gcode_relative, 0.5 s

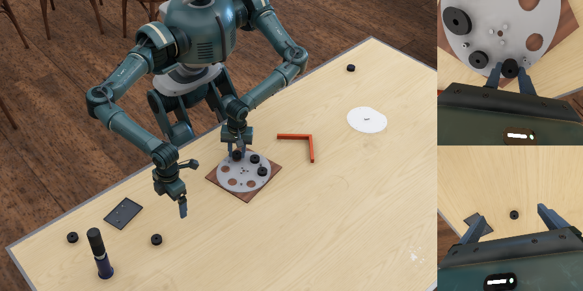R 480 -481 141, 0 0 -100, 100 0 0, 110. L 374 -125 37, 0 0 -100, -74 -68 0, 35. Base. Camera 1399 -1004 1432, -56 43 -71, 63 77 -2

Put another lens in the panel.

T2 G91 G1 X-0.6 Y-0.1 Z-11.8 A0.4 B-0.4 C0.0 S0.0
